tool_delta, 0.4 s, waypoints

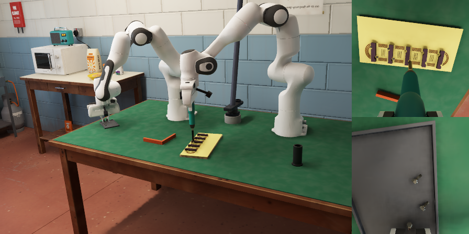R -507 701 2233, 0 100 0, -95 0 -31, 11. L 44 514 1759, 0 100 0, -24 0 -97, 34. Camera 729, -2 30 95, 100 7 0

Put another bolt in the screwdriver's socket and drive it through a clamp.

R498499511 L500498503500500500467
